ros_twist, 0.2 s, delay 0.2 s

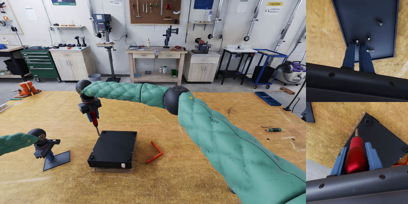R 784 376 1042, -1 0 -100, 71 -71 -1, 35. L 688 688 776, 0 0 -100, -100 -5 0, 10. Camera 155 12 1572, 84 0 -54, 1 -100 1

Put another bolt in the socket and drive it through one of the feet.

right_twist: {linear: {x: -0.002, y: -0.001, z: 0.002}, angular: {x: 0.00, y: 0.00, z: 0.00}}
right_gripper: {position: 0.025}
left_twist: {linear: {x: -0.001, y: 0.004, z: 0.027}, angular: {x: 0.00, y: 0.00, z: 0.00}}
left_gripper: {position: 0.010}
